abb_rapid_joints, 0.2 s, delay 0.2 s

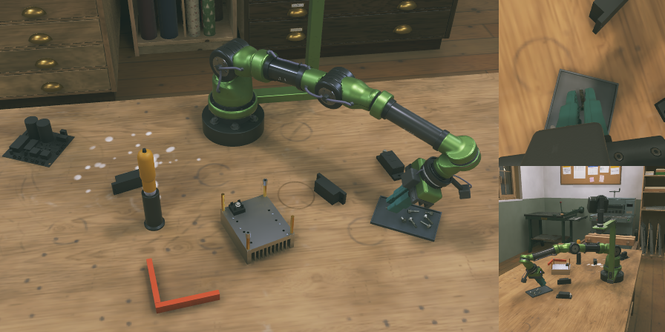R joints -42 76 8 25 -70 140 86, 390 330 45, -25 -46 -86, -97 13 21, 11. Camera 1372 -139 1070, -74 10 -66, 13 99 0
MoveAbsJ [-42.4,76.0,7.6,25.2,-69.9,139.5,85.7], vmax, fine, tool0;
g_MoveTo 10.7;

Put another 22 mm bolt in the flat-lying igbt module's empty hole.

MoveAbsJ [-42.2,76.6,9.0,24.3,-69.6,144.1,67.3], vmax, fine, tool0;
g_MoveTo 0.0;
